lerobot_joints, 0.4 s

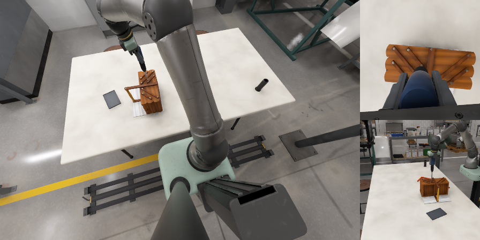R joints -17 34 9 78 -19 74 -66, 588 180 339, 2 -23 -97, -99 -11 1, 34. Torso joints 566. Base. Camera -10 134 793, 39 -11 -91, -28 -96 0
{"j1.pos": -17.0, "j2.pos": 33.8, "j3.pos": 9.5, "j4.pos": 77.9, "j5.pos": -18.6, "j6.pos": 74.1, "j7.pos": -65.5, "grip.pos": 31, "t1.pos": 565.7, "forward.pos": 0.0, "left.pos": 0.0, "turn_left.pos": 0.0}

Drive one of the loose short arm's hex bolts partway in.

{"j1.pos": -17.5, "j2.pos": 32.3, "j3.pos": 9.7, "j4.pos": 78.1, "j5.pos": -18.4, "j6.pos": 75.4, "j7.pos": -65.0, "grip.pos": 22, "t1.pos": 565.8, "forward.pos": 0.0, "left.pos": 0.1, "turn_left.pos": 0.0}
